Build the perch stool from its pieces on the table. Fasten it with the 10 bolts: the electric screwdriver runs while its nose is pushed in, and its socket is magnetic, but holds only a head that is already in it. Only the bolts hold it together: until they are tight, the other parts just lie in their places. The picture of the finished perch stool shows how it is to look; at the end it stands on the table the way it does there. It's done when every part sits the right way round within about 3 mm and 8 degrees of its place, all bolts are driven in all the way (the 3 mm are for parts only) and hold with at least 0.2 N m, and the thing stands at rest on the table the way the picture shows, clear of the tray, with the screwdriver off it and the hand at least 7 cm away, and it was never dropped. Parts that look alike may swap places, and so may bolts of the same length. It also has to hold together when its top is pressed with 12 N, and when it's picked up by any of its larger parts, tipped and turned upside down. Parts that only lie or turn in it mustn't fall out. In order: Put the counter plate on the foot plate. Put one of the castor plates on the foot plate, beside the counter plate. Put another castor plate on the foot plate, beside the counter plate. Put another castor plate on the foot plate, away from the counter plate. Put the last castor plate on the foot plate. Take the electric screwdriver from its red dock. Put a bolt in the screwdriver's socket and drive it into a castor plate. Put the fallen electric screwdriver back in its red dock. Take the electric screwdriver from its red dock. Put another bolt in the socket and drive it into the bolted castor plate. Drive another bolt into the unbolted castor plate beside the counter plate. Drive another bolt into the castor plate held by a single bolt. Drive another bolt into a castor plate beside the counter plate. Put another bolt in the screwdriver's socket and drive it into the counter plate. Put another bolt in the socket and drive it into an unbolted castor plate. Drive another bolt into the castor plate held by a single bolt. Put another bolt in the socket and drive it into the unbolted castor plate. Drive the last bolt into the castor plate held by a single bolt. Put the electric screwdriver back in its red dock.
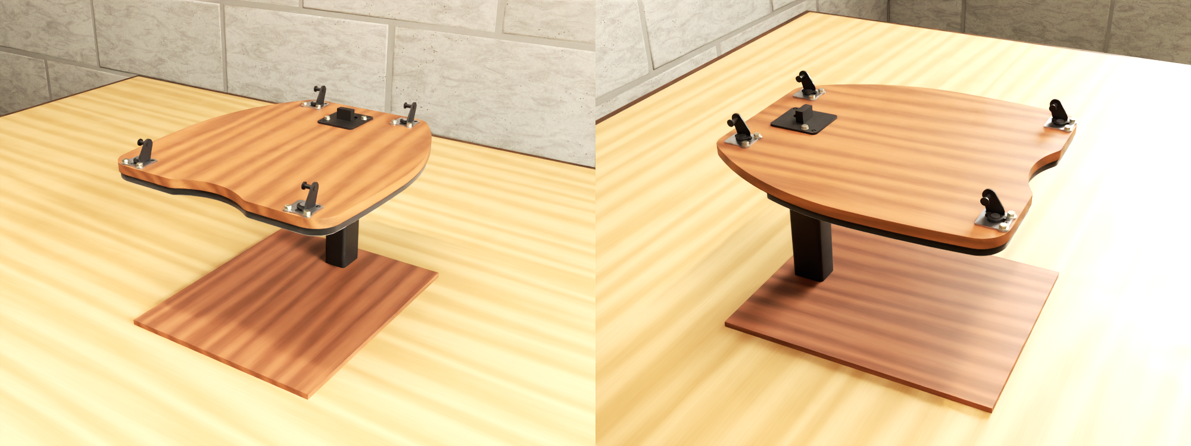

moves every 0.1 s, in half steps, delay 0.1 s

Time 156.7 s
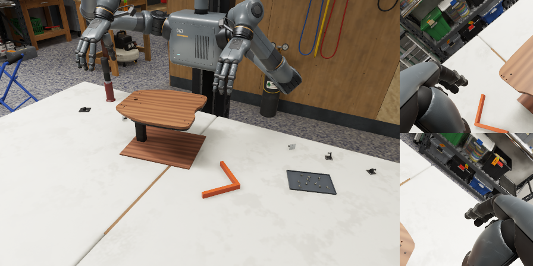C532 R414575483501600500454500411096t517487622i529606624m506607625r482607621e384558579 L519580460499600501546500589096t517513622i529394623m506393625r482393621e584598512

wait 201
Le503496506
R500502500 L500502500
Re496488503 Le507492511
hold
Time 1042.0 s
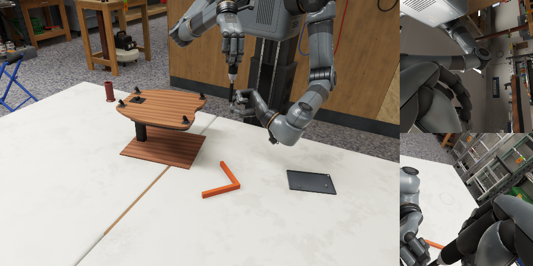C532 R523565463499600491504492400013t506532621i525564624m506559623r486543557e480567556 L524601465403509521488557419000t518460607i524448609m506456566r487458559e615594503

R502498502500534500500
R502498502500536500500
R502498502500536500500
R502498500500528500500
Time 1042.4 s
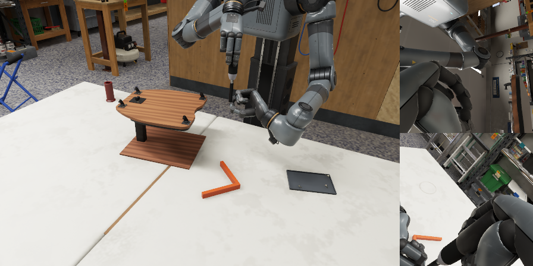C532 R523565463496600492477491403013t506532621i525564624m506559623r486543557e484567553 L524601465403509521488557419000t518460607i524448609m506456566r487458559e615594503

R502498500500514498500
R502498502500504498500
R500498502
Ri499482493
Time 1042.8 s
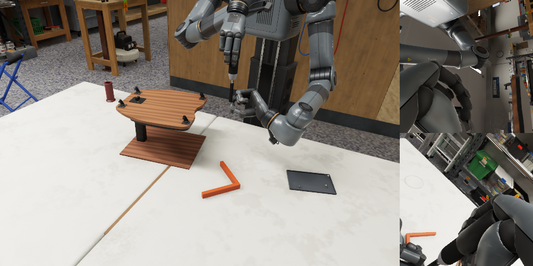C532 R523565463496600492467491406013t506532621i525564624m506559623r486543557e485567552 L524601465403509521488557419000t518460607i524448609m506456566r487458559e615594503

Re530524502
L500500500t501497498
L502504500t501497499
L500506502t501498499i500502499m500500501
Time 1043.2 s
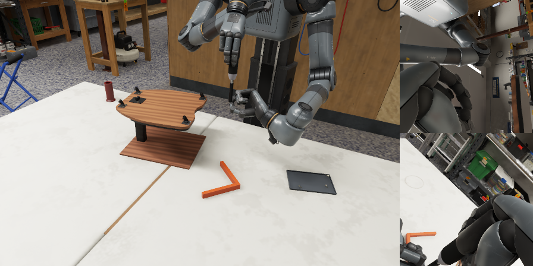C532 R523565463496600492468491406013t506532621i525564624m506559623r486543557e489570552 L524601465403509521488557419000t517460607i524448609m506456566r487458559e615594503

L498508502t501498499r500500501
L498510502m500500502
L500510502m500500502r500501502
L500510500i500501499
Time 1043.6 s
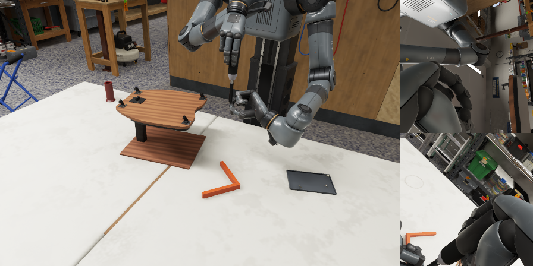C532 R523565463496600492468491406013t506532621i525564624m506559623r486543557e489570552 L523603465403509521488557419000t518459607i524449609m506456568r487458560e614594503

L500510500t500499500m500500502r500501502
hold
Lr500500501
hold
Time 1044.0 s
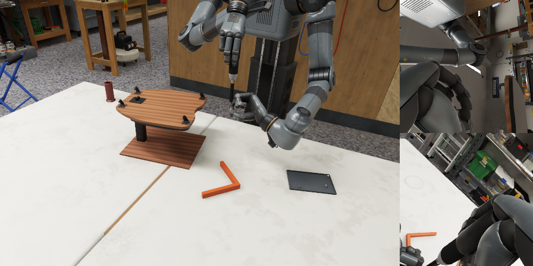C532 R523565463496600492468492406013t506532621i525564624m506559623r486543557e489570552 L523604465403509521488557419000t518459607i524449608m506456570r487459562e614594503

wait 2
Lm500500501
Rt511530488
hold
Lr500500501
hold
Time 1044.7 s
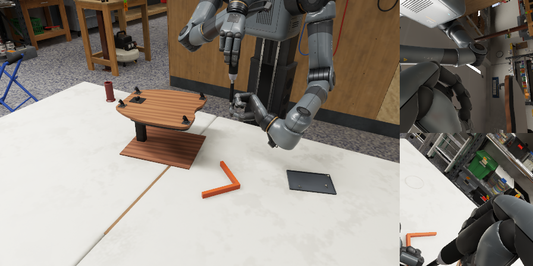C532 R523565463496600492467492406013t506532621i525564624m506559623r486543557e489570552 L523604465403509521488557419000t518459607i524449608m506456571r487459562e614594503

hold
hold
hold
hold
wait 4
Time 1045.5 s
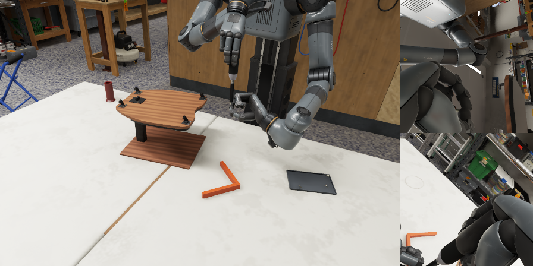C532 R523565463496600492467492406013t506532621i525564624m506559623r486543557e489570552 L523604465403509521488557419000t518459607i524449608m506456571r487459563e614594503

hold
Rm500490495
hold
R500492502500498500500
R495480505500496500500e478480497 Lt500503500i500497500m500500502r500500501
R488474515500490502500e455472506 L502508500t500506501i501494501m500500503r500500503
R476480527498478502500e442480525 L504522497i501493501m500500504
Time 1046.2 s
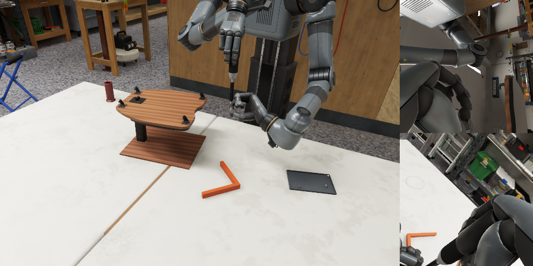C532 R522562464496600492470491405013t506532621i525565624m506559623r486543557e484566552 L524605465403509521488557419000t517460607i524448608m506456572r487459564e614593503

R465490538500470500500e440496545 L511532493505494495500t500505500r500500503
R456498549500468500500 L519532490512486485500
R455502555500470500500 L528530485517482480500
R455504555500470500500 L539530477519480478500
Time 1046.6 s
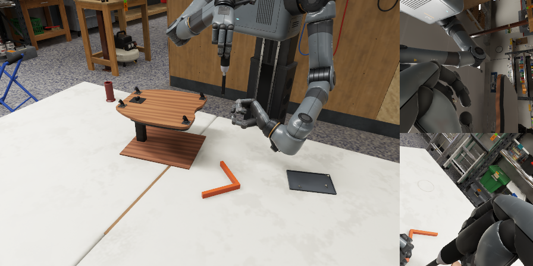C532 R514561473497600491491491401013t506532621i525565624m506559623r486543557e473568564 L526612462402515515498562422000t517466607i525442609m506456575r487459567e617594506

R457506551500468500500 L544530471519480476500
R460508545500468500500 L544530469519480476500
R463508538500470500500 L546528467519480478500
R470506533500470500500e495514542 L548524470519480478500
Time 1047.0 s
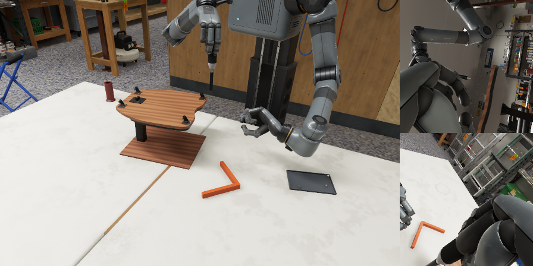C532 R506563484499599490516490402013t506532621i525565624m506559623r486543557e468572578 L536619456405531504521572433000t517466607i525442609m506456575r487459567e624593509

R479508526500472500500 L548524470519480478500
R486512516500478500500 L546524469519480478500e535490506
R491510509500486500500 L546522469519480478500
R496504503 L546522467517482478500
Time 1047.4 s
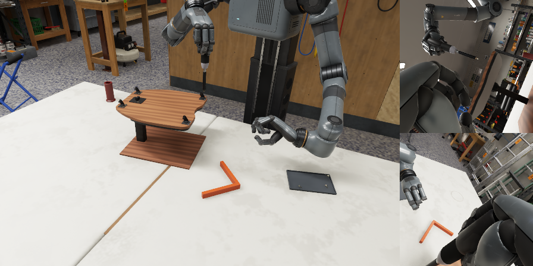C532 R501565489501599489534490407013t506532621i525565624m506558623r486543557e467574584 L546625448412547496542575449000t517466607i525442609m506456575r487459567e632591511

L546524467517480478500
L546524469519480476500
L548520470519480476500
Rt510530488 L550518470519480478500
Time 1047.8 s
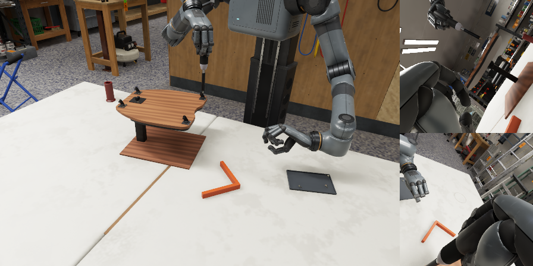C532 R501566489501599490535490407013t506532621i525565624m506558623r486543557e467574584 L557630441423563492562572468000t517466607i525442609m506456575r487459567e638589512

L550518472519480478500
L552516472517480478500e534480498
L554512472517480478500
L554510474519480478500
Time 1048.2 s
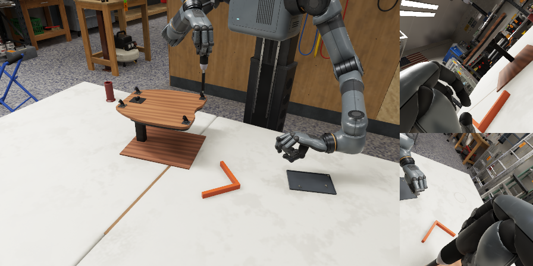C532 R501566489501599490535490407013t506532621i525564624m506559623r486543557e467574584 L569635434436576491577563488000t517466607i525442609m506456575r487459567e644584512

L554508474519480476500
L556508475519480476500
L560508475517480478500
L559510477517482478500
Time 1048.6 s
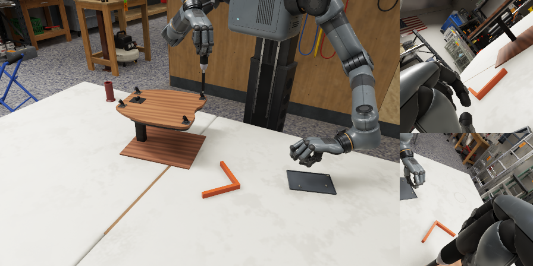C532 R501566489501599490535490407013t506532621i525564624m506559623r486543557e467574584 L581637428451587495587549509000t517466607i525442609m506456575r487459567e651579510

L557510477519480476500
L555510479519480476500
L553510480519480478500e522468483
L549512480517480478500
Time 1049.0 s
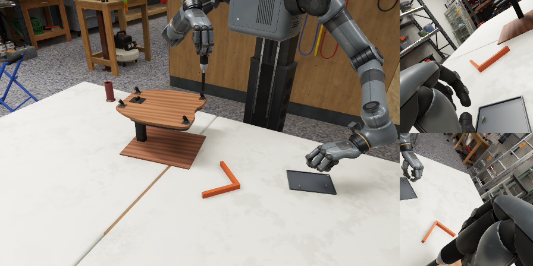C532 R501566489501599490535490407013t506532621i525564624m506559623r486543557e467574584 L595640424468595502591531528000t517466607i525442609m506456575r487459567e656573507

L543512481517480478500
L536514484519482476500
L530516486519482476500
L522520489519480478500
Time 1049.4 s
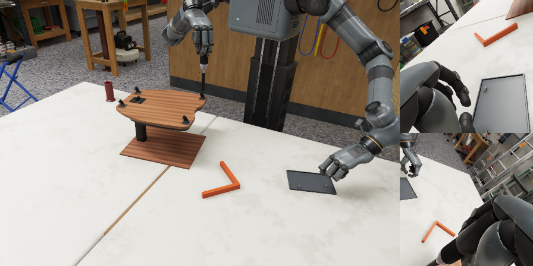C532 R501566489501599490535490407013t506532621i525564624m506559623r486543557e467574584 L604643420483598512589509544000t517466607i525442609m506456575r487459567e657568502

Rt511530488 L513520492517482480500
L505518495512486483500
L500514498507492489500
hold
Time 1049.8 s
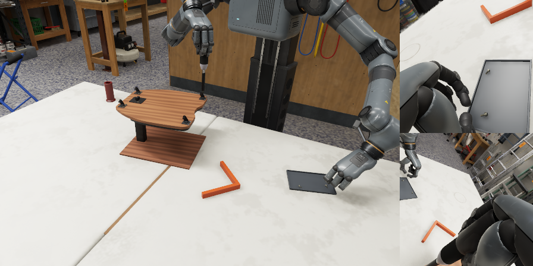C532 R501566489501599490535490407013t506532621i525564624m506559623r486543557e467574584 L607648418495597523583492555000t517466607i525442609m506456575r487459567e656566498

hold
L500500502
hold
hold
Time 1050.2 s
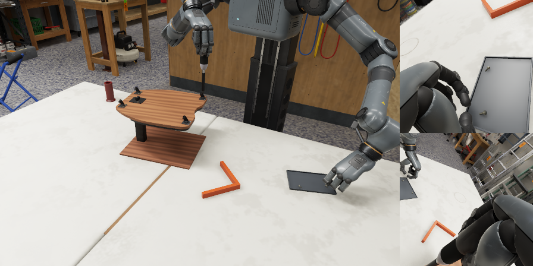C532 R501566489501599490535490407013t506532621i525564624m506559623r486543557e467574584 L607648418496597523583491555000t517466607i525442609m506456575r487459567e656566498

hold
hold
hold
hold
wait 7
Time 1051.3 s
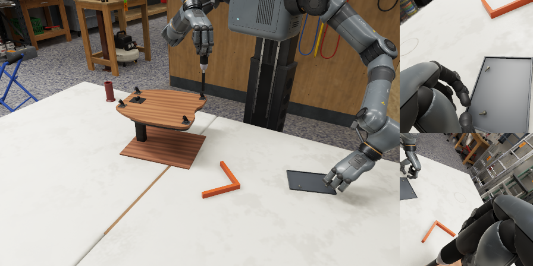C532 R501566489501599490535490407013t506532621i525564624m506559623r486543557e467574584 L607648419496597523583491555000t517466607i525442609m506456575r487459567e656566498

hold
hold
hold
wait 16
Ri499481493
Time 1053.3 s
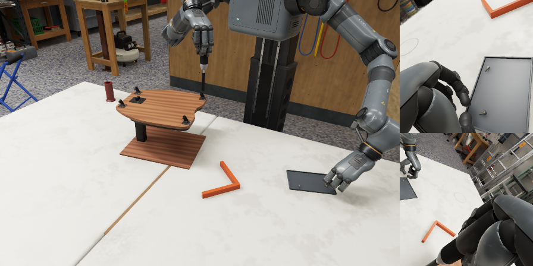C532 R501566489501599490535490407013t506532621i525564624m506558623r486543557e467574584 L607648419496597523583491555000t517466607i525442609m506456575r487459567e656566498

hold
hold
hold
hold
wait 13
